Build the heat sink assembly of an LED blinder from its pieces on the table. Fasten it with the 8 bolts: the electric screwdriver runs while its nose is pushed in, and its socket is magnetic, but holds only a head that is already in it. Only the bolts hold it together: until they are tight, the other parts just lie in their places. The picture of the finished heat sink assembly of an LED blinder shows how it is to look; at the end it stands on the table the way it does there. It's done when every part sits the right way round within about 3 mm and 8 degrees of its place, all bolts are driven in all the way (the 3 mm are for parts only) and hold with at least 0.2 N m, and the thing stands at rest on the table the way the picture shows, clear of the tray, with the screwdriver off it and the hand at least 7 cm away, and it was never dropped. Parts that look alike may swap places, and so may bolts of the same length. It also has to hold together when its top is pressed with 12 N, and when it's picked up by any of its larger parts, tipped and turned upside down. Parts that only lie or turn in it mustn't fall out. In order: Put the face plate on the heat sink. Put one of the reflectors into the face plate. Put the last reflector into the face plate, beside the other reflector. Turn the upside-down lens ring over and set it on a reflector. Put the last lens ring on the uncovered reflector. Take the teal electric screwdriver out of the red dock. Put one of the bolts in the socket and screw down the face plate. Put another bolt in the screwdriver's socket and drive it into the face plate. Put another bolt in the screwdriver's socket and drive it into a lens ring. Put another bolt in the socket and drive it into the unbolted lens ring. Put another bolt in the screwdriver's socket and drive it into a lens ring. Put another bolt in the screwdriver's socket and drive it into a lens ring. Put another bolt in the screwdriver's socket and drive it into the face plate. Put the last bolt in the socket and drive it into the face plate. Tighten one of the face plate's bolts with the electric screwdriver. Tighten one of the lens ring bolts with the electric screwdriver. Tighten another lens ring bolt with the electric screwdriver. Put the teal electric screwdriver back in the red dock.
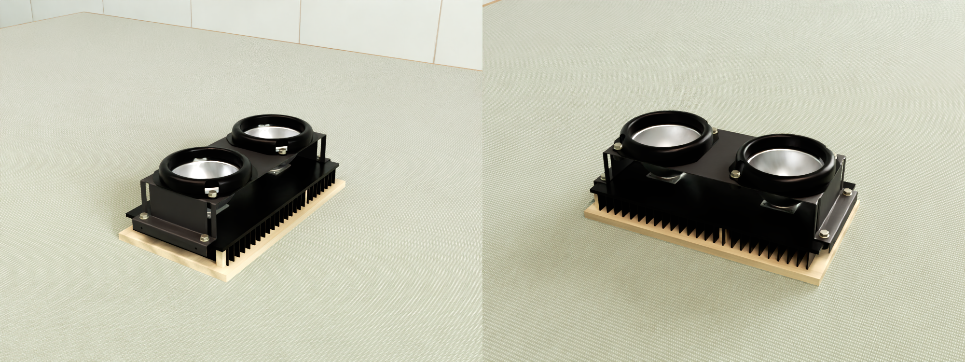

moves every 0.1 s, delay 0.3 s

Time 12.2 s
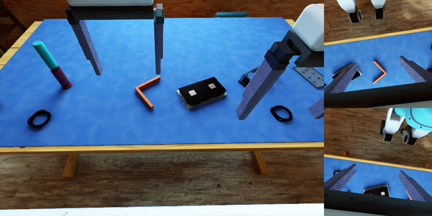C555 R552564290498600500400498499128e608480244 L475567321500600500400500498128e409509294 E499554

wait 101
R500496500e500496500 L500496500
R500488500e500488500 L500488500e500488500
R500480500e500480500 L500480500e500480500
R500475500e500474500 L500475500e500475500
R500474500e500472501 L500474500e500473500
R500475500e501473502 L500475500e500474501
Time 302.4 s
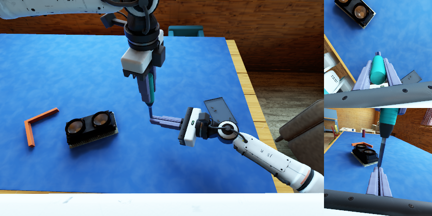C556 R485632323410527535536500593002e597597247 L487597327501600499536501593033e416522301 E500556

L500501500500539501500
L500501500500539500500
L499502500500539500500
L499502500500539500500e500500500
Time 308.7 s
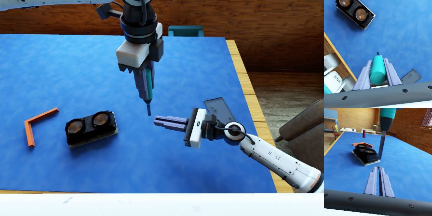C556 R490631321410527535536499593011e601596245 L485593327500600499538501593033e414520301 E500556

R524508509469513495500 L454503494500523501500
R525509508468515494500 L458503494500521501500
R526509508468516494500 L460502495499521501500
R528508509467519494500 L457501495499522501500
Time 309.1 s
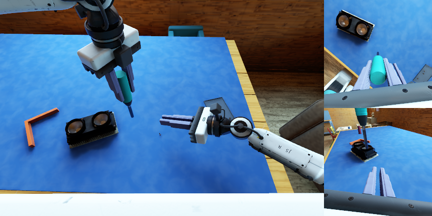C556 R497632323415539534545522587011e608587251 L468594325501600499564500577033e398522294 E500556

R531508510466523493500 L454501496500524500500e469503471
R533509510466527491500 L455501497500523500500
R533510510467530490500 L460501497500521501500
R534511510469532489500 L475505499500514501500
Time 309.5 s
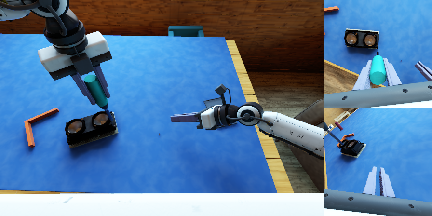C556 R508635327427561529566553554011e613577259 L450595322500600499586501552033e384525284 E500556

R535510511471534489500e493491518 L490509502
R535509510474535488500 L498506502500501500500
R535509509477536487500 L501501501
R535508509480538485500
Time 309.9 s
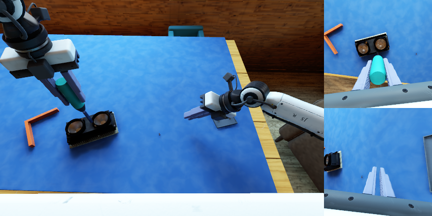C556 R523640333448583520584554492011e612572265 L434597321500600499597500524033e374527273 E500556

R535507510483539484500
R532506509486537485500
R529504507490533485500 L500499500
R522503505493525488500
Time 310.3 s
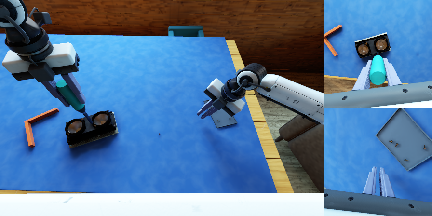C556 R539644338474596510569526433011e607570273 L434599322500600499597500523033e373528273 E500556

R514502503496517492500
R507502501499509496500
hold
hold
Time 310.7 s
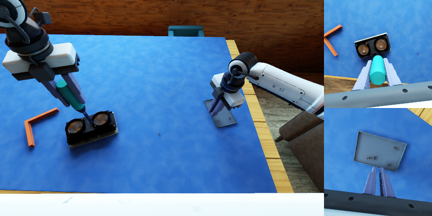C556 R552647342496600500532501405011e601569280 L434599322500600499597500524033e374528273 E500556

hold
hold
hold
hold
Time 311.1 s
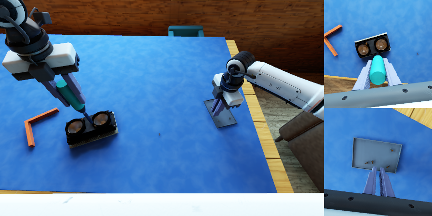C556 R554647342500600499524499403011e600569281 L434599322500600499597500524033e373528273 E500556

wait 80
R496499497500497500500
R490497494500493500500
R480496489500488499500
R470494484500482499500
R462493479500477500500
R457493476499474500500
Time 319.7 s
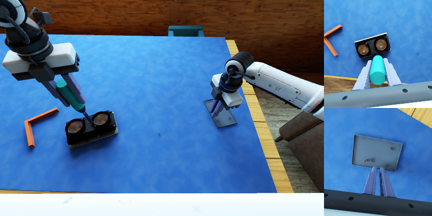C556 R552647341500600499529499404011e600569281 L434599322500600499597500524033e373528273 E500556

R456492474499473500500
R455491475500473500500
R456491475500473500500
R456490476499473501503
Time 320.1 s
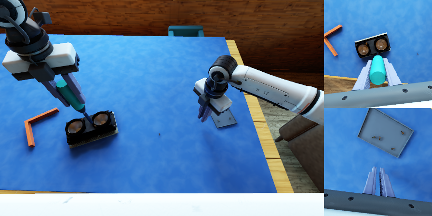C556 R535644332501600499558499419011e595570284 L434599322500600499597500524033e373528273 E500556

R457490477499473500500
R458491477500473500500
R461492478500474500500
R465494479499477501503
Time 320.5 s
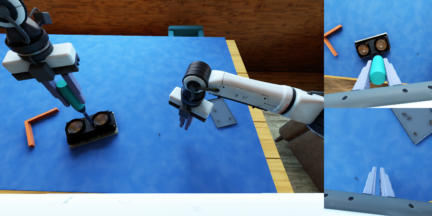C556 R515640321501600500586499449011e585570289 L434599322500600499597500524033e374528273 E500556

R473495483499483501496
R483497489500489500500
R492498495500495500500
hold
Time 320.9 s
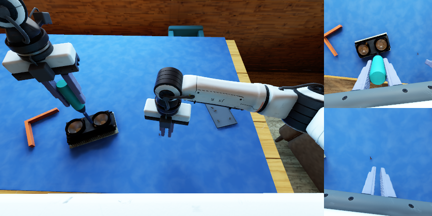C556 R497637311502600500599498486014e573570294 L434599322500600499597500524033e374528273 E500556

R500500500
hold
hold
hold
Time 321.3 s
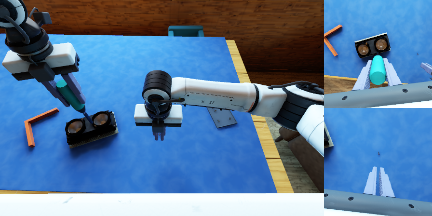C556 R492636307502600500600498497009e568569295 L434599322500600499597500524033e373528273 E500556

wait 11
R500500500500497500500
R500500501500491500500
R500500502500483500500
R499500503500472500500
R499500505500462501500
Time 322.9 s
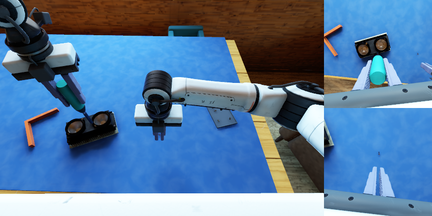C556 R493636307502600500600498500009e569569295 L434599322500600499597500524033e373528273 E500556

R500499506500455501500
R500500506500451500500
R499500507500450500500
R499500507500450500500
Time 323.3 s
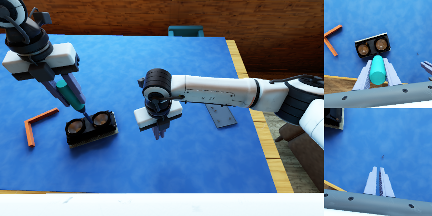C556 R493636308501600501589499546009e569566296 L434599322500600499597500524033e374528273 E500556

R500500506500450500500
R500500506500450500500
R500500507500450500500
R500499507500451500500
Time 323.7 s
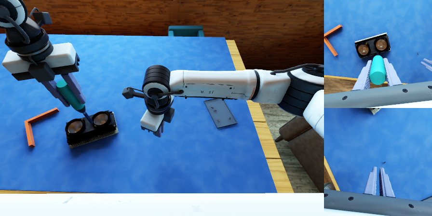C556 R493636310500600501533499594009e568561298 L434599322500600499597500524033e374528273 E500556

R500499508500451500500
R499499507499450500500
R499500507500450500500
R499500507500450501500
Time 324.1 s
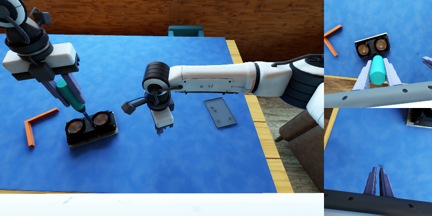C556 R495636313500600502460498591009e567557300 L434599322500600499597500524033e373528273 E500556

R500500506500450500500
R499501506500451500500
R499503505500454500500
R500510505500462500500
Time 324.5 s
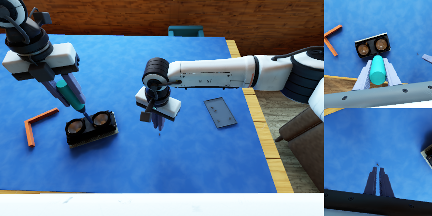C556 R496636317498600500408498538009e566553301 L434599322500600499597500524033e373528273 E500556

R500522503500477500500
R500529501500490500500
R500524500
R500515500
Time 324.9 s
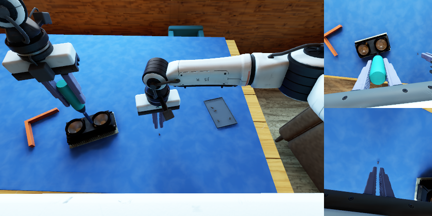C556 R496639321498600499403498478009e564552302 L434599322500600499597500524033e373528273 E500556

R500507500
hold
hold
hold
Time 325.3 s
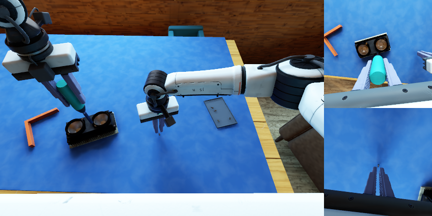C556 R496648321499600499404498473009e562557301 L434599322500600499597500524033e373528273 E500556

hold
R500500500500499500500
hold
R500500500500500500500
R500502500500501500500
R500505501500503500500
R500509501500503500500
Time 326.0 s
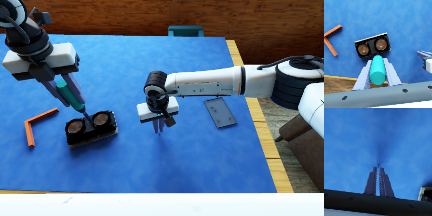C556 R496648321499600499404498472009e562557300 L434599322500600499597500524033e373528273 E500556

R500511501500502500500
R499510500
R499507500501501500500
R500504500
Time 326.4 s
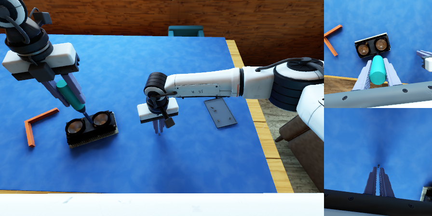C556 R496651321499600499403499475009e562558300 L434599322500600499597500524033e373528273 E500556

hold
hold
hold
hold
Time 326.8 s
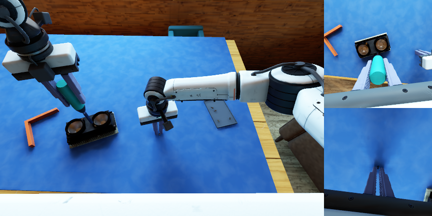C556 R495654321499600500403499477009e561560300 L434599322500600499597500524033e373528273 E500556

R501501500500500500491
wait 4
R500501500
hold
hold
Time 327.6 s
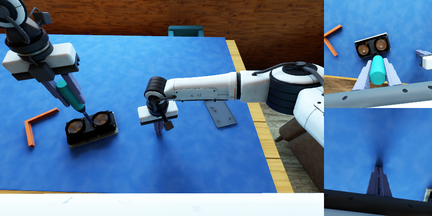C556 R495654322498600500403498477002e561560300 L434599322500600499597500524033e373528273 E500556

hold
hold
hold
hold
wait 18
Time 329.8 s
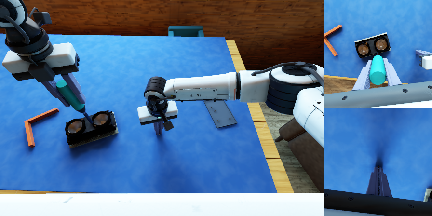C556 R495654322499600500403499477002e561560300 L434599322500600499597500524033e373528273 E500556

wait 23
R500498500 L503499500500499500500
R501492500 L508498501500496500500
R501482500 L518497501500491500500
R500472499500502501500 L530496502500485500500
R498470500501508505500 L540496502500481500500
R498478501502517510500 L547495503500478500500e531491529
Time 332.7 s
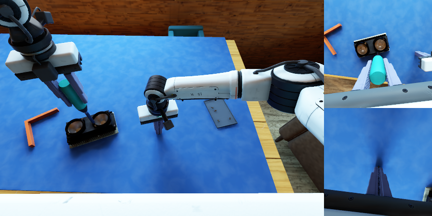C556 R496650321499600500403499477002e562558300 L438598322500600499595500530033e376527276 E500556

R496487501502526516500 L550495503500475500500
R495494502501531520500 L550495504500475500500
R495497502499533522500 L550495505500475500500
R495498502496534524500 L550496505501475500500
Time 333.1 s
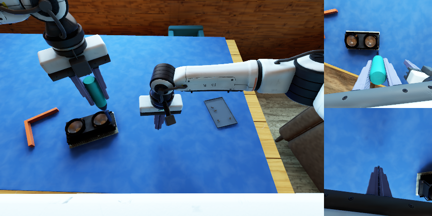C556 R495640321488599504401488495002e569554300 L454596323500600499583501556033e385525285 E500556

R495497502494533525500 L548495504501476499500
R495496503492531526500 L543495503500478499500
R495495503490530527500 L534495502500482500500
R496495502487528527500 L523496502501487500500
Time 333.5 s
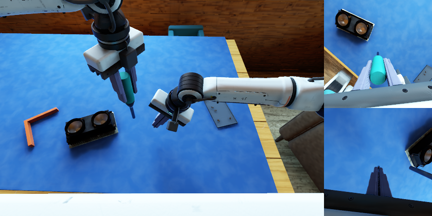C556 R492639321460590515420458543002e586561293 L475595325499600499556501583033e403522297 E500556

R496495502485526528500 L513497501501493499500
R496495502483525529500 L505498500
R497495501483522528500 L501499500
R497495501483518526500e509508481 L500499500500500500500
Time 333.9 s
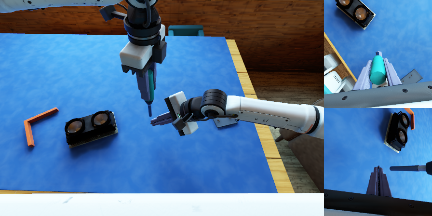C556 R489637322435572524468445578002e598571280 L488593326499600499535501594033e417521301 E500556

R498495501483515524500e505504487
R498496501485511521500e501512483
R499497502488508517500
R499496501489507516500
